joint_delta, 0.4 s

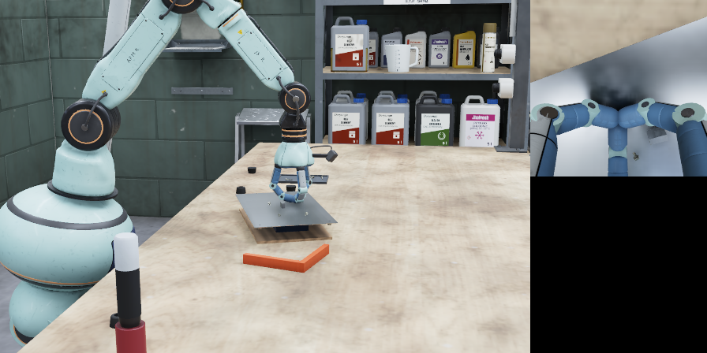R joints -10 20 110 -4 39 133, 431 81 804, 0 -1 -100, -49 -87 1, 0, tips 0 -8 132, 7 3 132, -7 3 132. Torso joints 155. Base. Camera 687 -1643 1244, -18 96 -21, 98 18 -1

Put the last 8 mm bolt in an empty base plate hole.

R500500500499500501508t500496500i504502500m496502500 B500500500
